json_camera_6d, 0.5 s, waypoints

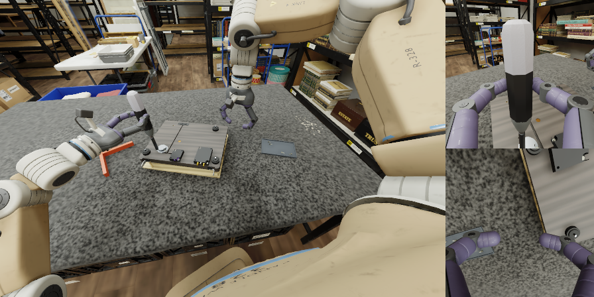R 51 -83 545, -2 70 71, -86 -37 34, 44, tips 0 -31 130, 0 30 131. L -260 -103 466, 43 -62 65, 90 30 -31, 25, tips 0 21 145, 0 -20 146. Base. Head -29 46. Camera 1245, 0 -70 -72
{"right": {"position": [0.051, -0.083, 0.545], "rotation": [-0.506, 0.605, -0.615, -0.862, -0.373, 0.342], "gripper": 0.044, "thumb": [0.000, -0.031, 0.130], "index": [0.000, 0.030, 0.131]}, "left": {"position": [-0.260, -0.103, 0.466], "rotation": [0.006, -0.723, -0.691, 0.901, 0.304, -0.310], "gripper": 0.025, "thumb": [0.000, 0.021, 0.145], "index": [0.000, -0.020, 0.146]}, "base": [0.000, 0.000, 0.000], "head": [-0.513, 0.796]}

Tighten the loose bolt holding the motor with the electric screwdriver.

{"right": {"position": [0.051, -0.083, 0.546], "rotation": [-0.506, 0.605, -0.615, -0.862, -0.373, 0.342], "gripper": 0.044, "thumb": [0.000, -0.031, 0.130], "index": [0.000, 0.030, 0.131]}, "left": {"position": [-0.260, -0.099, 0.469], "rotation": [0.007, -0.727, -0.687, 0.901, 0.303, -0.312], "gripper": 0.010, "thumb": [0.000, -0.009, 0.130], "index": [0.000, 0.023, 0.121]}, "base": [0.000, 0.000, 0.000], "head": [-0.512, 0.796]}
